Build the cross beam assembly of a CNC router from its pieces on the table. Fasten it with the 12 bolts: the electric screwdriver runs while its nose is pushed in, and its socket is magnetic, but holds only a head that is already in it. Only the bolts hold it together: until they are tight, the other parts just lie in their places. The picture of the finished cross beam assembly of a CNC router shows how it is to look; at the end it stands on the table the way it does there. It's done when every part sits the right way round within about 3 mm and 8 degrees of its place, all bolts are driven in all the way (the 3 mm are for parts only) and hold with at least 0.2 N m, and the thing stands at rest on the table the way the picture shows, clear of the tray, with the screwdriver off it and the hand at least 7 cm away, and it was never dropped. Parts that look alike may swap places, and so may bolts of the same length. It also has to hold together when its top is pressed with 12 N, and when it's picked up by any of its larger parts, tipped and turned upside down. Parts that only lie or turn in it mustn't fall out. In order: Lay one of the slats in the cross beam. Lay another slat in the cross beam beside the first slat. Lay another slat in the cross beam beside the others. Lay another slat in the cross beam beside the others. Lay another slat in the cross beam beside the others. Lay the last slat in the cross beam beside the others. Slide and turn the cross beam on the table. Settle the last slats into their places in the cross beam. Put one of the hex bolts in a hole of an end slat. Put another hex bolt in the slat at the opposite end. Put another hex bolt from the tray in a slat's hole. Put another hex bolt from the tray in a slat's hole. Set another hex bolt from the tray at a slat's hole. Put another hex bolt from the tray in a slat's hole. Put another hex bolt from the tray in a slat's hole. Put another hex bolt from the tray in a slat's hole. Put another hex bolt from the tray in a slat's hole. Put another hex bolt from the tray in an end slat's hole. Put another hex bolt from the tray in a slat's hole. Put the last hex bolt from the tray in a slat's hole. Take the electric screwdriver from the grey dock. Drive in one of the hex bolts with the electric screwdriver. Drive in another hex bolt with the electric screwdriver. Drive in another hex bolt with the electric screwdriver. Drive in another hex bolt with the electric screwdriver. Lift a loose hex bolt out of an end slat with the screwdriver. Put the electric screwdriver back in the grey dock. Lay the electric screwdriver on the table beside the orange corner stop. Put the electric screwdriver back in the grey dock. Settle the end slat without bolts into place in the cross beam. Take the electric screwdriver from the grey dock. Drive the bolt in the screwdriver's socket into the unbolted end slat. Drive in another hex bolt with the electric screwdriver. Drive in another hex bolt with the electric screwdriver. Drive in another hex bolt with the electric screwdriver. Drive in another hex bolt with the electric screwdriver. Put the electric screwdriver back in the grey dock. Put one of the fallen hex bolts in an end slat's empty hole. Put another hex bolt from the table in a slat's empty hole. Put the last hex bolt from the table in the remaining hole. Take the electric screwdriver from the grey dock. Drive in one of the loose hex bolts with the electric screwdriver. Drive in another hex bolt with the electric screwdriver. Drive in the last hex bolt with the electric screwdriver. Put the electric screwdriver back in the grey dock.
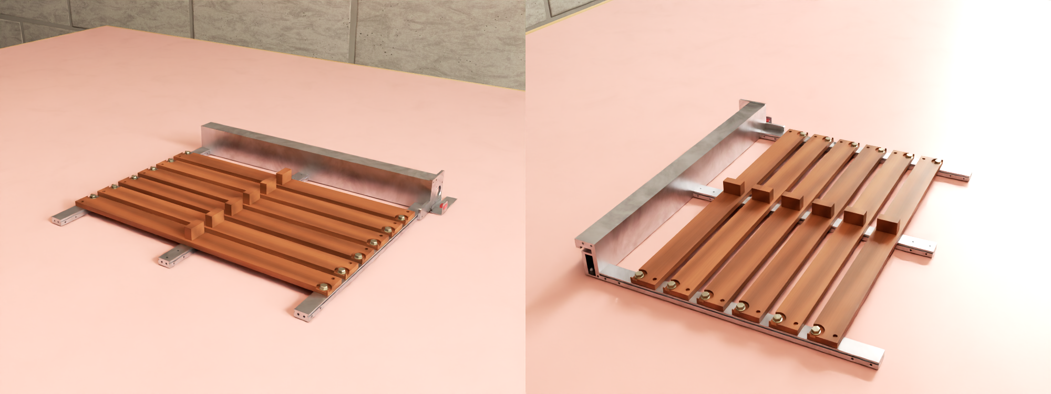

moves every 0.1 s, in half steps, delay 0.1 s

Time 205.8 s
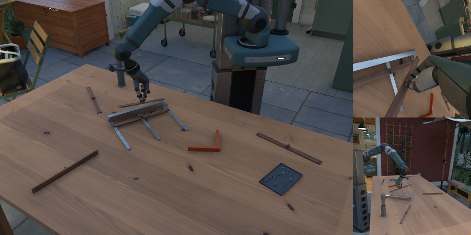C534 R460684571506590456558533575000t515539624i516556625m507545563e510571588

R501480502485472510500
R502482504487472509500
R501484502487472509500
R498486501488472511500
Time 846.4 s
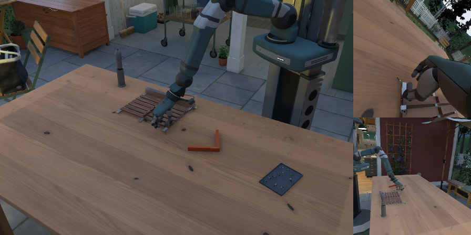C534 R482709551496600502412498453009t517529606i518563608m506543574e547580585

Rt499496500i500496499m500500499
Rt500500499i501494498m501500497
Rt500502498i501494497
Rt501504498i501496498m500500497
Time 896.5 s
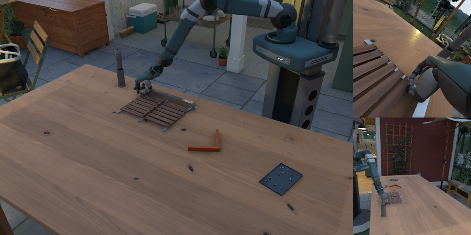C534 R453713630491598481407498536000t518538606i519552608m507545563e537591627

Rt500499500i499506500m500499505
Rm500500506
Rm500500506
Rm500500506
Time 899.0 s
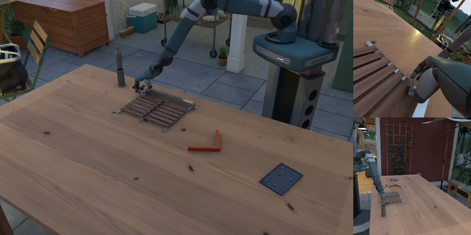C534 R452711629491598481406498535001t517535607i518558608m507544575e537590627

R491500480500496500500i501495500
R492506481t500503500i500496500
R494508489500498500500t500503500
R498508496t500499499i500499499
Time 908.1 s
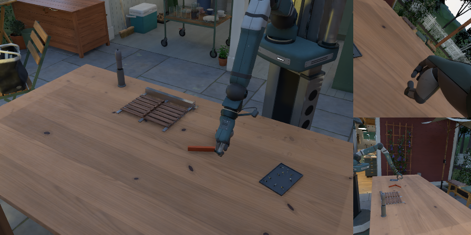C534 R545697489498600499450498414004t517533606i518561608m506544574e580569554

R604502465501476502500
R603502467501478502500
R603500472500478500500
R606498477500478500500
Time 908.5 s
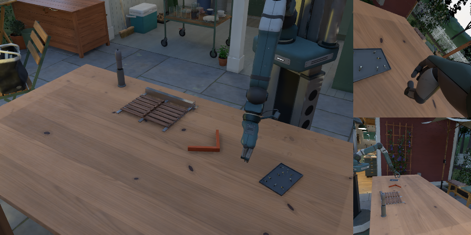C534 R567697481496600499466498406004t517533606i518561608m506544574e591568549

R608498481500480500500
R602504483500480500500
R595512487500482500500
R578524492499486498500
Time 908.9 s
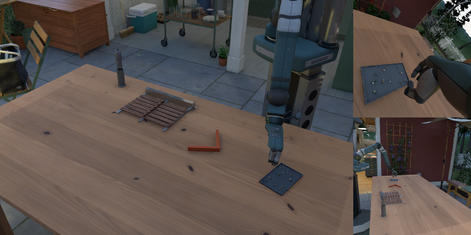C534 R591698477496600499483498401004t517533606i518561608m506544574e604568545

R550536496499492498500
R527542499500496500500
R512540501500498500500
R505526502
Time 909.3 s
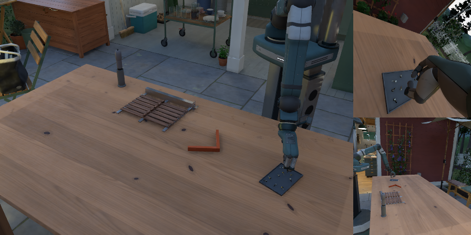C534 R600705476496600498489498401004t517533606i518561608m506544574e607572542

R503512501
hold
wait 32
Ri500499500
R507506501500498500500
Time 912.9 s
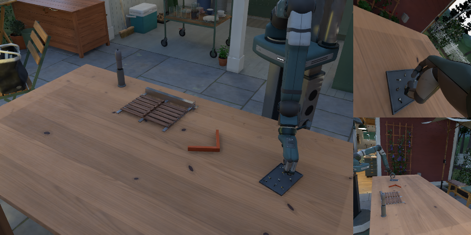C534 R601708476496600498489498401004t517533606i518561608m506544574e608575541

R517514502498496501500
R522522504497496499500
R522526504497496499500
R516526500
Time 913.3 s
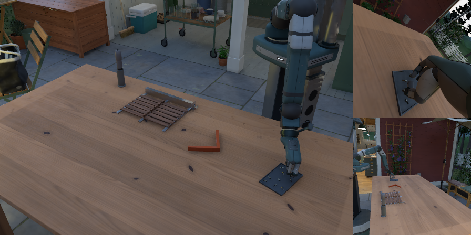C534 R604712477496600497491497400004t517533606i518561608m506544574e609578540

R507524501
R503514501
R501506502
hold
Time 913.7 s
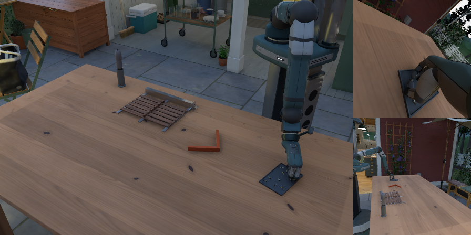C534 R606716477496600496492496400004t517533606i518561608m506544574e610582538

Rt500505500i500495500
hold
Ri500495500
Ri500495500
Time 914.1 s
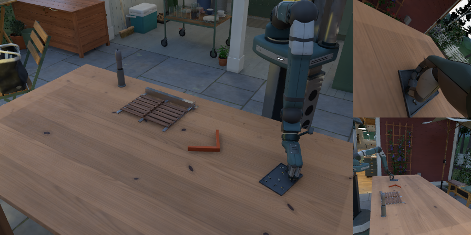C534 R606716477496600496492496400000t517537606i519557608m506544574e610582538

hold
Rt500501500i500496500
Rt500503500
Ri500498500
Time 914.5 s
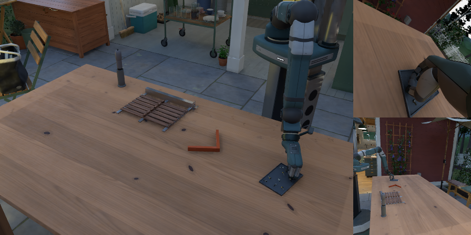C534 R606716477496600496492496400000t517538606i519552608m506543574e610582538

Rt500500499i500499499
Rt501502498i501497498m500500498
Rt501504497i501495497m500500497
Rm500500497
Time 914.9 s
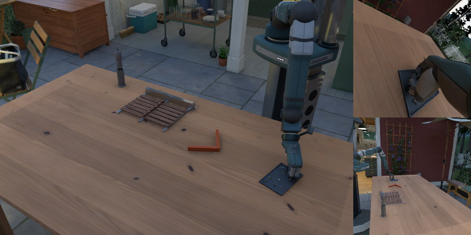C534 R606716477496600496492496400000t518539606i519552607m506543573e610582538

Rm500500497
Rm500500497
Rm500500497
Ri501495497m500500497
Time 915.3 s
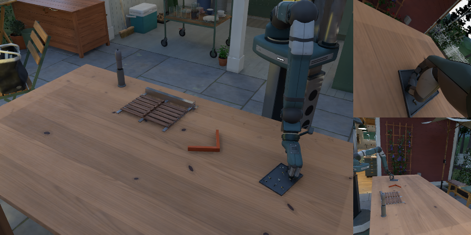C534 R606716477496600496492496400000t518539605i519552607m506544569e610582538

R500500500m500500497
R500498500m500500497
R500494500m500500497
R500488500
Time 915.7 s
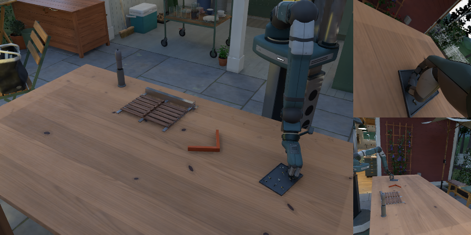C534 R606716477496600496492496400000t518539605i519552607m506544565e610582538

R500486500m500501498
R500486500
R500488500
R500492500
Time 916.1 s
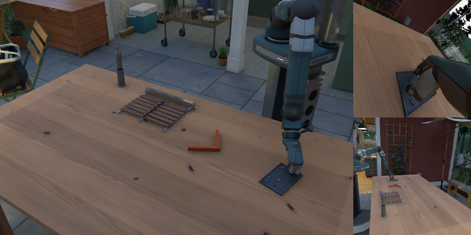C534 R606713477496600496492496400000t518539605i519552607m506545563e610579539

hold
hold
hold
hold
Rt500504498
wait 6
R500490500
R500470500
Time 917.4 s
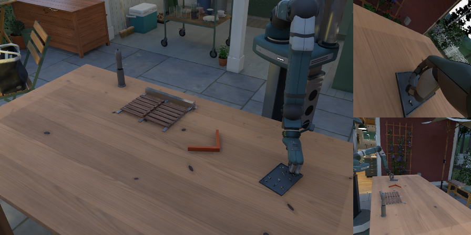C534 R606712477496600496492496400000t518539606i519552607m506545563e610579539

R488454502499504498500
R460448506501512497500
R433458511500518496500
R413478515500524496500
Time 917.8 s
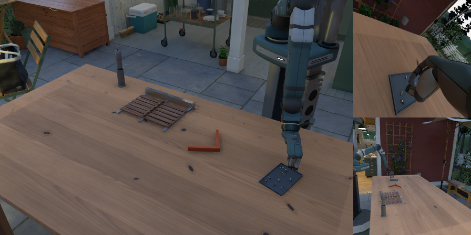C534 R602704477497600497488496401000t518539606i519552607m506545563e608571543

R402494521500526496500
R399500527498528496500
R396500535497528495500
R396502538497530495500
